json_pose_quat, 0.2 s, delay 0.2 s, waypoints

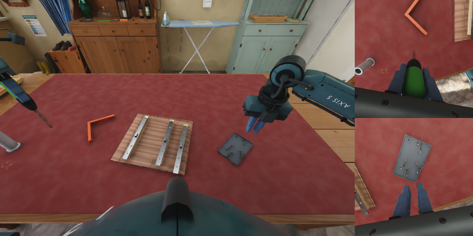R 420 -260 172, 1 0 -100, -19 -98 0, 14. L 453 474 287, 0 0 -100, -58 -82 0, 31. Base. Head 0 45. Camera 111 0 531, 71 0 -71, 0 -100 0
{"right": {"position": [0.420, -0.260, 0.172], "rotation": [0.002, -0.995, 0.096, -0.005], "gripper": 0.014}, "left": {"position": [0.453, 0.474, 0.287], "rotation": [0.002, -0.953, 0.302, -0.001], "gripper": 0.031}, "base": [0.000, 0.000, 0.000], "head": [0.000, 0.784]}

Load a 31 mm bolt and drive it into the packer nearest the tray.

{"right": {"position": [0.421, -0.259, 0.171]}, "left": {"position": [0.453, 0.473, 0.288], "rotation": [0.000, -0.953, 0.302, 0.004], "gripper": 0.000}, "base": [0.000, -0.068, 0.000], "head": [0.003, 0.784]}
